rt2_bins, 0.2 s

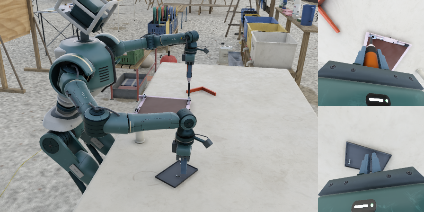R 523 -369 40, 0 0 -100, -3 -100 0, 8. L 486 327 180, 0 0 -100, 1 -100 0, 30. Base. Camera 586 -1358 738, -14 90 -41, 99 16 1

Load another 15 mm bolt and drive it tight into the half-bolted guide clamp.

0 128 128 128 128 128 128 234 127 128 127 128 128 128 255 128 128 128
